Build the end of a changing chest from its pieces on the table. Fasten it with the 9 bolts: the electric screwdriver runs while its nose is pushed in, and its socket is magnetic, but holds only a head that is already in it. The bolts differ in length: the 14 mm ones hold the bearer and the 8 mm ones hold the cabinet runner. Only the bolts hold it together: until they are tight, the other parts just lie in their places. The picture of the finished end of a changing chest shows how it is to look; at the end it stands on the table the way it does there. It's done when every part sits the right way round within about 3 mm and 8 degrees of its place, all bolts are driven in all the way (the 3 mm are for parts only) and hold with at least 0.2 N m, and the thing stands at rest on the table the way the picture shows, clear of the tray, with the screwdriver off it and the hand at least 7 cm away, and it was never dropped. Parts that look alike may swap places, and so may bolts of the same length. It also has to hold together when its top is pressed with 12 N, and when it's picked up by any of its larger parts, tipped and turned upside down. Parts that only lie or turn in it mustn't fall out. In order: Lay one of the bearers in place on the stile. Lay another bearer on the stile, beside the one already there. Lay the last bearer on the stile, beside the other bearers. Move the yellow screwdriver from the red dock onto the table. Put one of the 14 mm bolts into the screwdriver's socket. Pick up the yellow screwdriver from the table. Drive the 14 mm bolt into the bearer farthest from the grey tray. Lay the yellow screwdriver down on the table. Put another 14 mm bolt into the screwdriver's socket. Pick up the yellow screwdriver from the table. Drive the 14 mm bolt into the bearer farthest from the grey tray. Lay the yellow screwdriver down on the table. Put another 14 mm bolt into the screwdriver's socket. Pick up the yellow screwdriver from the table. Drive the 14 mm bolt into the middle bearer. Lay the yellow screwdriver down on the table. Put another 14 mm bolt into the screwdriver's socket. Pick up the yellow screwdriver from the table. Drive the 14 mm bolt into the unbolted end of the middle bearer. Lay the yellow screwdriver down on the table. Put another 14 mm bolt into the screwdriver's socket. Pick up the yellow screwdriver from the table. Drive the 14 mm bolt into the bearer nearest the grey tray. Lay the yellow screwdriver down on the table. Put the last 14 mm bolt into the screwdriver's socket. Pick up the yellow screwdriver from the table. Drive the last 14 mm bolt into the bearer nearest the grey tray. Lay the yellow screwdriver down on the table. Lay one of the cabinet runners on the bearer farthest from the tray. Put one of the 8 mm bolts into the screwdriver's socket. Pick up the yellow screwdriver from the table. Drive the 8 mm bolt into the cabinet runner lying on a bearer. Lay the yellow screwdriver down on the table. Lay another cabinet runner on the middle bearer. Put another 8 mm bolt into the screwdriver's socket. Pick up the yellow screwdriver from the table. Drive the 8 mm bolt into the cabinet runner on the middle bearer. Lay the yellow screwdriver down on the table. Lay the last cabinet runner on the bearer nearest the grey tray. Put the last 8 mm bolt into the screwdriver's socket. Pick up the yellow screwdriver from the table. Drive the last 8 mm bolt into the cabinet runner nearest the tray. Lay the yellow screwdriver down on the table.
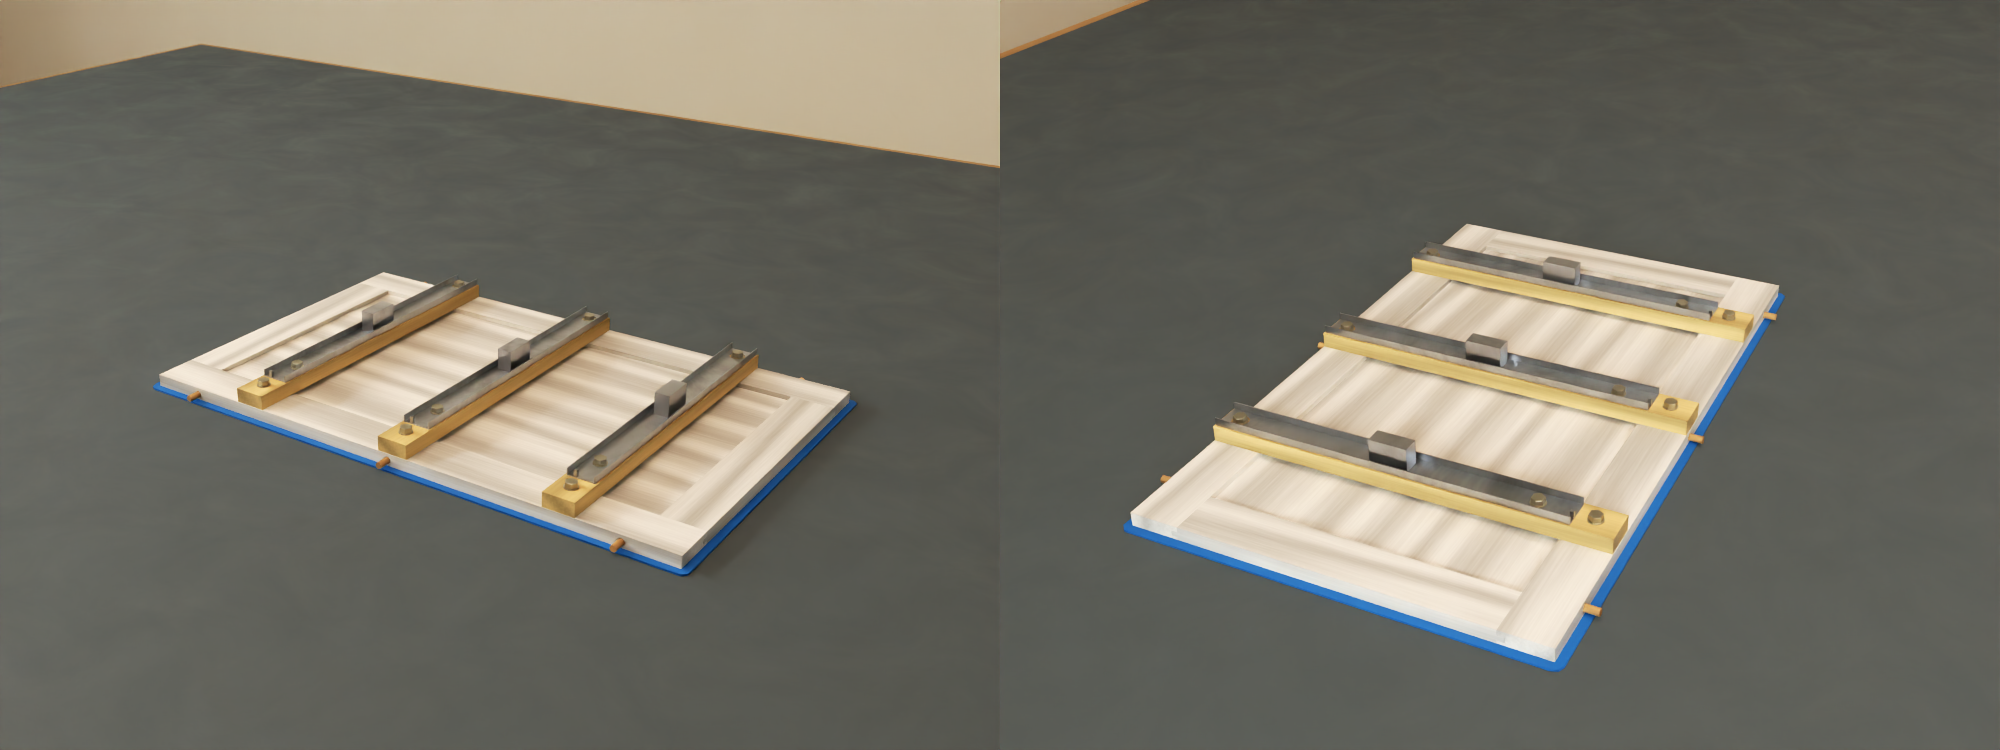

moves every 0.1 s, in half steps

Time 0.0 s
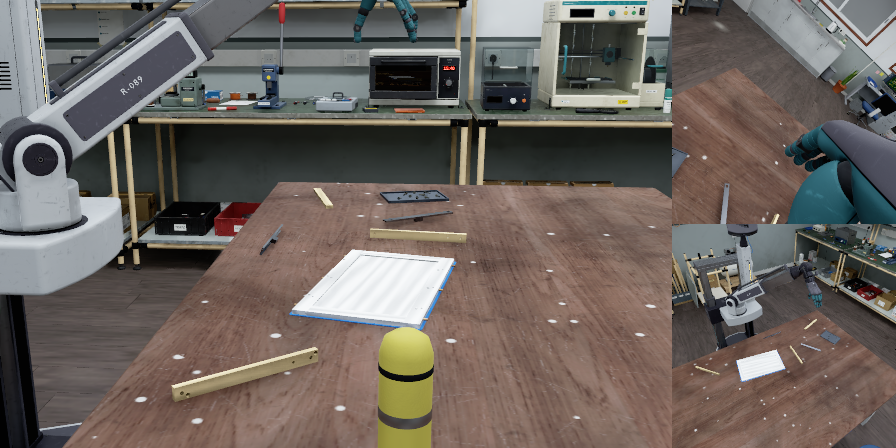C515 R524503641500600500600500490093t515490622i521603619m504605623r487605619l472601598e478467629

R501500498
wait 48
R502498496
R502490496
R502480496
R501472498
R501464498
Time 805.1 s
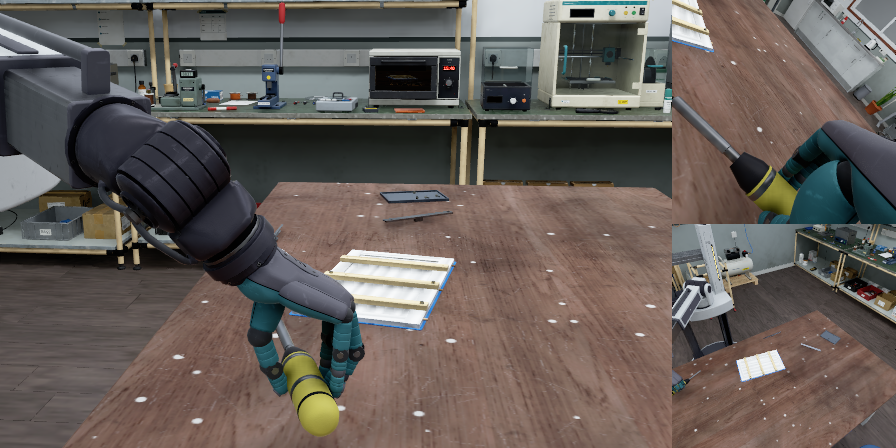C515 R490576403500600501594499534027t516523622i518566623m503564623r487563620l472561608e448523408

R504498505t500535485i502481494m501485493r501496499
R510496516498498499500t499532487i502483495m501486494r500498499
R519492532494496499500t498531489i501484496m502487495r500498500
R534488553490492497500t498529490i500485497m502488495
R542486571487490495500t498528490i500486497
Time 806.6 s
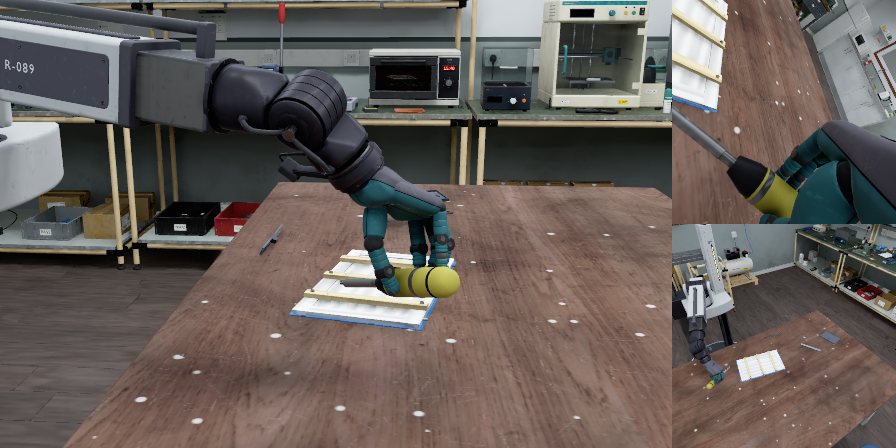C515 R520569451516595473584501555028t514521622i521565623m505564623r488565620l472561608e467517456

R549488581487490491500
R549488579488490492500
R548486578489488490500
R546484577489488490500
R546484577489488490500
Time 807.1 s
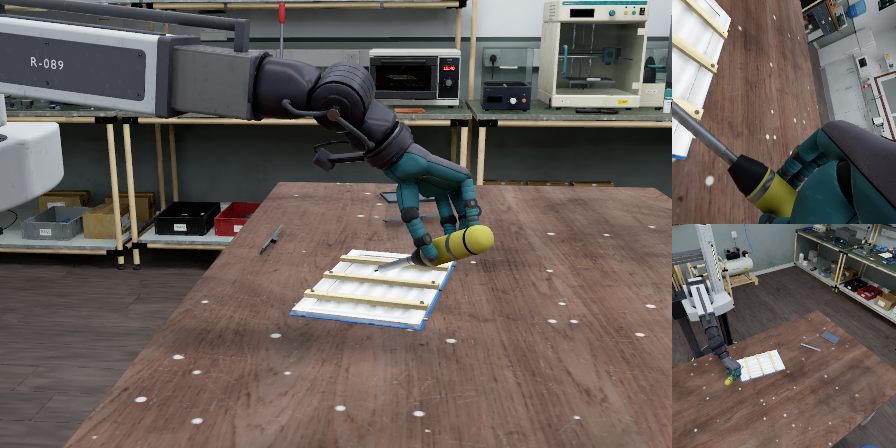C515 R532566470526590465578502562028t515521622i520565623m505564623r488564620l472561608e476516475

R545484575489488490500
R544482576489488490500
R546482577489490490500
R547482576489490490500
R549484576490488488500
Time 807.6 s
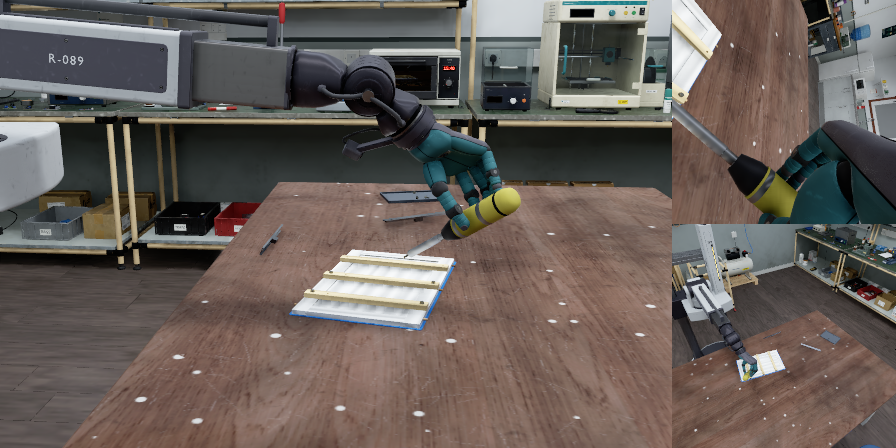C515 R546561493538583458571503570028t515521622i520565623m505564623r488564620l472561608e484514493

R548484578490488488500
R546486577490488488500
R546486577490488488500
R547492576490488488500
R546502573490490488500
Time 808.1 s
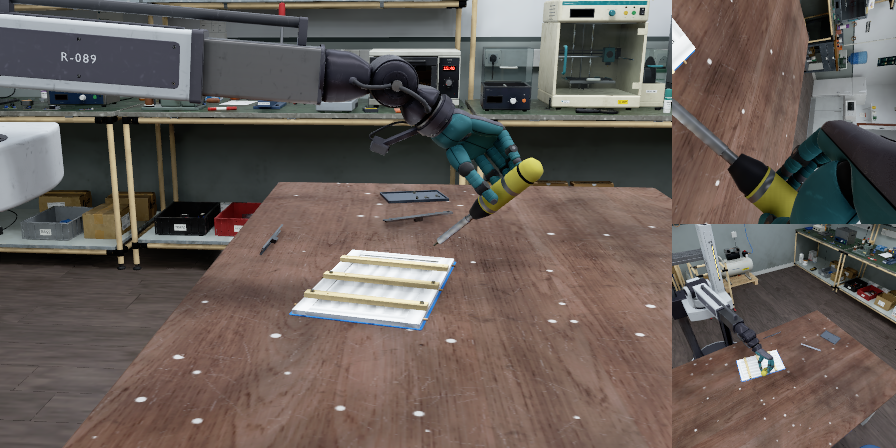C515 R559558514551574455564503577028t515522622i520565623m505564623r488564620l472561608e493515511

R540508563492490489500
R526510545495492493500
R516508526497496496500
R508502511499498497500
hold
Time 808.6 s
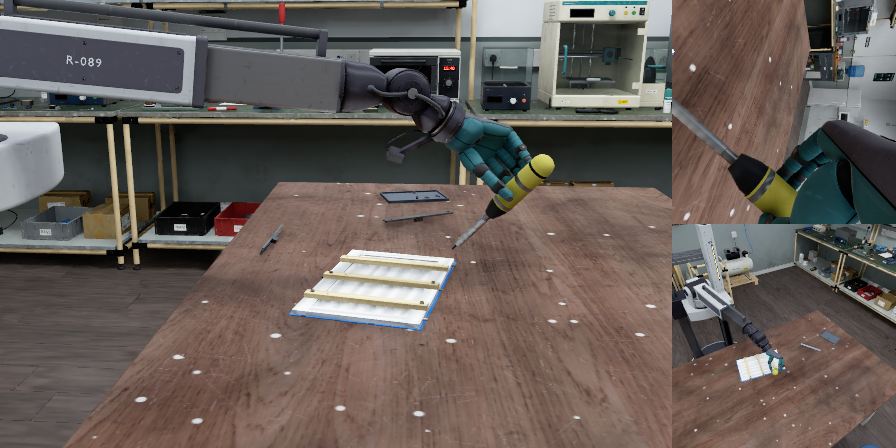C515 R566560525557568454560503580028t516522622i520565623m505564623r488564620l472561608e498519520

hold
R499498497
hold
hold
R499498497
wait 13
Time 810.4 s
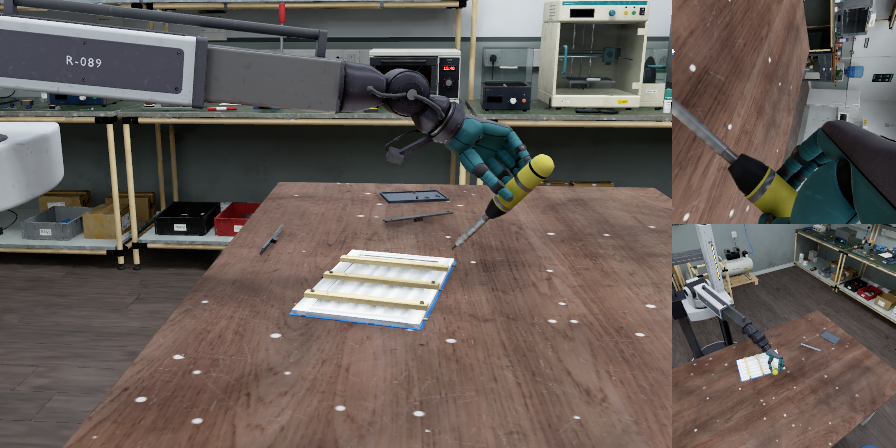C515 R566560525557568455560503580028t516522622i520565623m505564623r488564620l472561608e498519520

hold
hold
hold
hold
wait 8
Ri500489498
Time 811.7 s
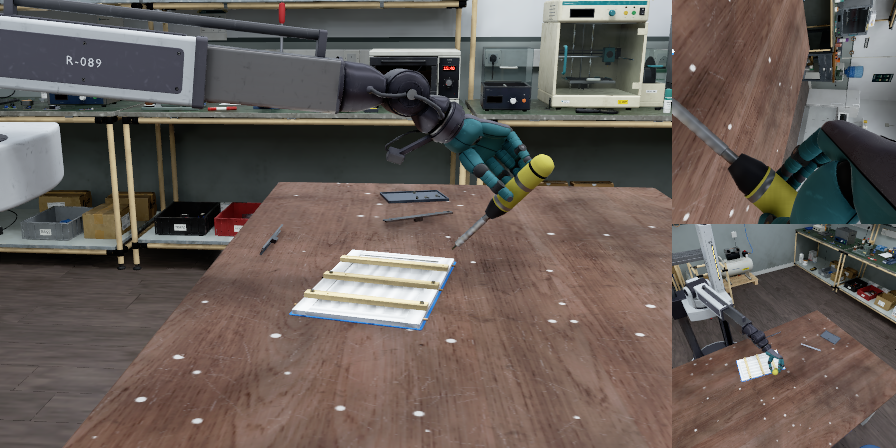C515 R566560525557568455560503580028t516522622i520565623m505564623r488564620l472561608e498519520

R498500499
R497506501
R494512504498498499500i500488497m500489496
R489516503496498498500
R487518504496498498500
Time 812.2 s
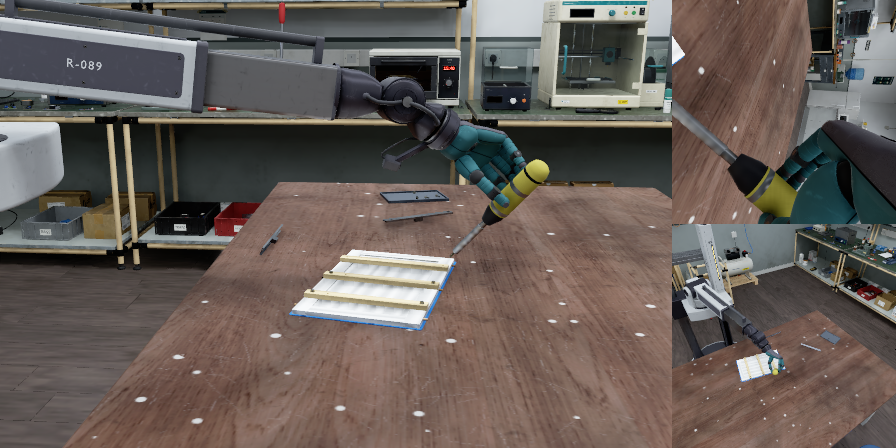C515 R564563526559567454559504581028t516522622i521565623m504564623r488564620l472561608e496521520

R489518503496498500500i500489497
R495512502
hold
R498500499
hold
hold
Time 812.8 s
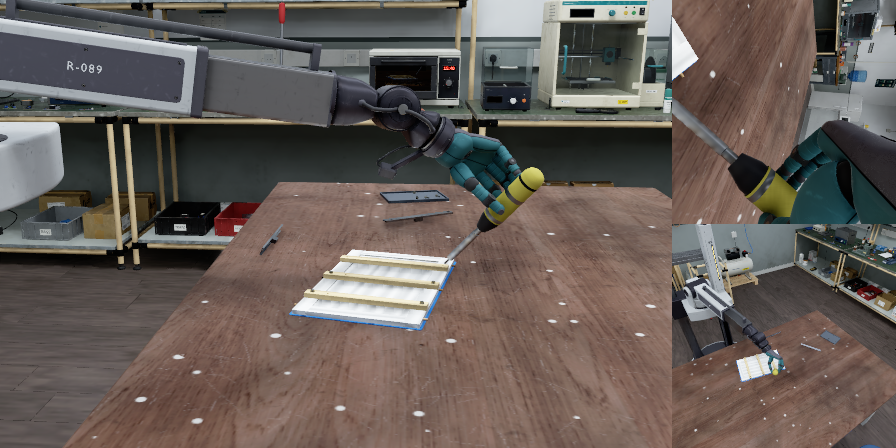C515 R563565527559566453558505581028t516522622i521565623m504564623r488564620l472561608e495524521

hold
hold
hold
hold
hold
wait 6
